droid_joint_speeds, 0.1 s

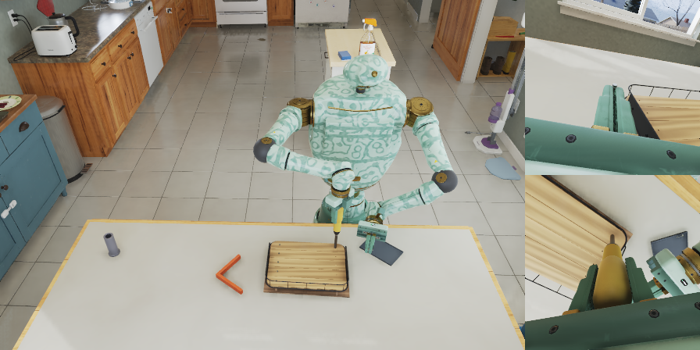R joints 98 28 -97 106 119 -100 63, 449 -91 200, 1 1 -100, -71 70 0, 34. L joints 73 17 -124 97 -5 -100 -26, 529 23 115, 96 -26 -5, -26 -97 0, 2. Torso joints 321. Base. Camera 1642 -248 1305, -79 -8 -60, -7 100 -4

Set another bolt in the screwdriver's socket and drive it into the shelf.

[0.00, 0.00, 0.00, 0.00, 0.00, 0.00, 0.00, 1.00, 0.00, 0.00, 0.00, 0.00, 0.00, 0.00, 0.00, 0.97, 0.000, 0.000, 0.000, 0.00]
